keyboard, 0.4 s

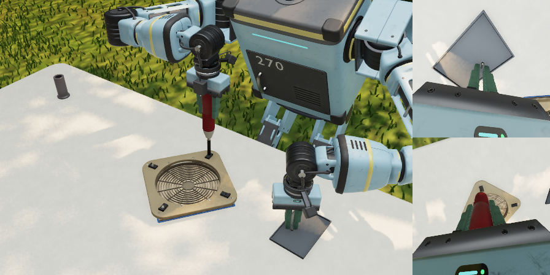R -8 644 968, 0 100 1, 81 1 -58, 36. L 200 822 710, 0 100 0, -100 0 7, 9. Base. Camera 837, -1 61 80, 100 2 0

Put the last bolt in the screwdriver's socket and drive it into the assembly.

R> w1 x10 L> s1 x9
